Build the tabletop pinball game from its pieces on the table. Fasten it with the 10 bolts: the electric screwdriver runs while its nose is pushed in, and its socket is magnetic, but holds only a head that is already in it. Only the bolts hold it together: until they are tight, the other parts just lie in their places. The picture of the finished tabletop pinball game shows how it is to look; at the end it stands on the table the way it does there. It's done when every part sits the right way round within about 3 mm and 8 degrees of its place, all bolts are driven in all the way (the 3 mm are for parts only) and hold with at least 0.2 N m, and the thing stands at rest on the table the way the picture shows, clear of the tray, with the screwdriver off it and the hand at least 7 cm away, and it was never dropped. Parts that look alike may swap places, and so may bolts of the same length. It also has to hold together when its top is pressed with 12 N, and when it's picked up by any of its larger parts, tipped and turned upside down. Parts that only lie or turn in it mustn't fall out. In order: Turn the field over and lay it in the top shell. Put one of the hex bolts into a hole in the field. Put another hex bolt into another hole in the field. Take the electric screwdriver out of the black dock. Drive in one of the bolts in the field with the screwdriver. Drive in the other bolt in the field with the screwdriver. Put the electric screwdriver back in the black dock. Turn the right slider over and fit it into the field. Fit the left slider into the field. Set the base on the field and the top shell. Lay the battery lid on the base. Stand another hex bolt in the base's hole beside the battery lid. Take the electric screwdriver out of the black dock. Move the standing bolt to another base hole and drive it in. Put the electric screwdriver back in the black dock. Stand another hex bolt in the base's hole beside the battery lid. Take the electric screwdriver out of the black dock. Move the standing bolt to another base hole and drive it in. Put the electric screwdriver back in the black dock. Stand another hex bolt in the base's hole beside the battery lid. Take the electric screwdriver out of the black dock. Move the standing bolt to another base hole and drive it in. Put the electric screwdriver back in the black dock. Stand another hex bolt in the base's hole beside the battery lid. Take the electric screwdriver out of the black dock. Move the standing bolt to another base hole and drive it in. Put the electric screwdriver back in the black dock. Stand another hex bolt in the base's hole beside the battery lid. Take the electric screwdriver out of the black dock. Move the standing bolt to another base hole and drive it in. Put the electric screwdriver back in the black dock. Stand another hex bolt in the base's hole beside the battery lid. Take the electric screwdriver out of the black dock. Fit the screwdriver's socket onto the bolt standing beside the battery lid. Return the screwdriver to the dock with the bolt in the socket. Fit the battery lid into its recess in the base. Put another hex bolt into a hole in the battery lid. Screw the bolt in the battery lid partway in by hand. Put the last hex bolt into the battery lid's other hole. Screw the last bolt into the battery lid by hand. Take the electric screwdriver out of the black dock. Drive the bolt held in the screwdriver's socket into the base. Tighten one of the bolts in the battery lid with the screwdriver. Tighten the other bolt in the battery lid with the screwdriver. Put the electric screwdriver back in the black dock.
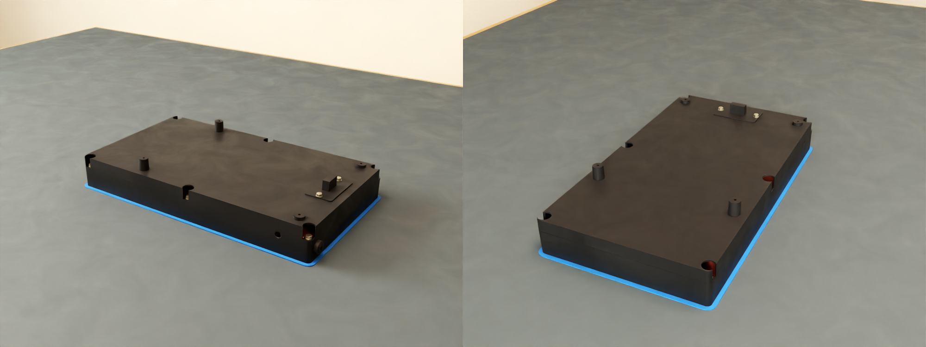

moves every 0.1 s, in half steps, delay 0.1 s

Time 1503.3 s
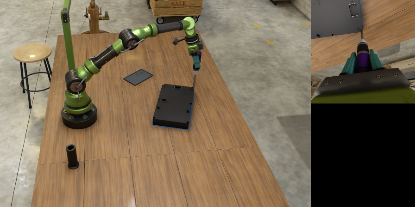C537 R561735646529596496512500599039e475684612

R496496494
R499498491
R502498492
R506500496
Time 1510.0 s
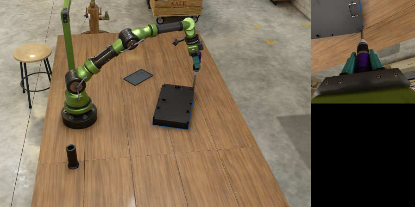C537 R561736646529596497512499599039e475683611

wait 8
R501500498
R500494500
R500490500
R498486499
R498484499
R499484502
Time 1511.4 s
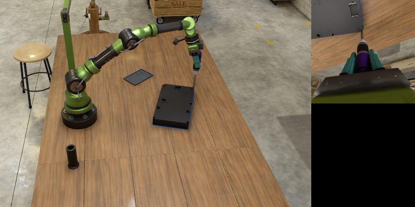C537 R561735646529596496512500599039e475683612

R502484501
R500484500
R500488500
hold
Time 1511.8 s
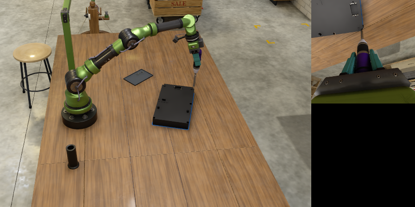C537 R560732646529596496512500599039e475684612

hold
hold
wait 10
R499498502
R500498506
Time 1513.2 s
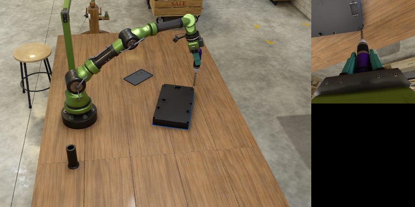C537 R561731646529596496512500599039e475684613

R499500510
hold
hold
hold
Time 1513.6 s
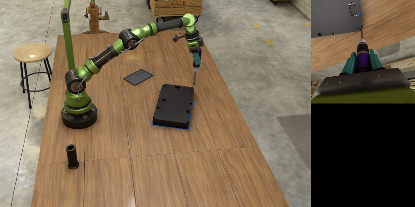C537 R560732647529596496512500599039e475684614

hold
R499498502
hold
hold
hold
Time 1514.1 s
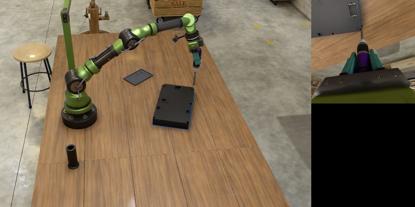C537 R560732647529596496512500599039e475685614

hold
hold
hold
hold
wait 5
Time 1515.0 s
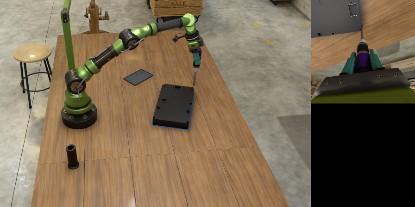C537 R560732647529596496512500599039e475685614

hold
hold
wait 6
R500504500
R500514500498500499500
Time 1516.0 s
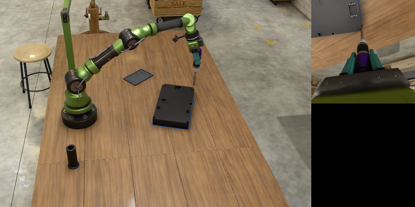C537 R561732647529596496512500599039e475685614

R498514499
R498508499
hold
hold
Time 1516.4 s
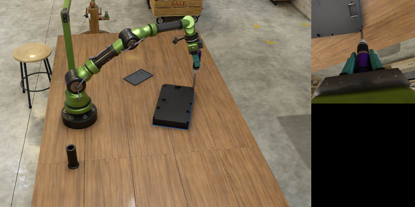C537 R560735647529595495512501599039e475684613

R500498500
hold
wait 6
R499498497
R499498496e503500490
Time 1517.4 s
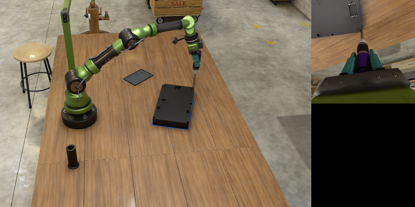C537 R560735647529595495512501599039e475684613

R499496497
hold
hold
R500498500
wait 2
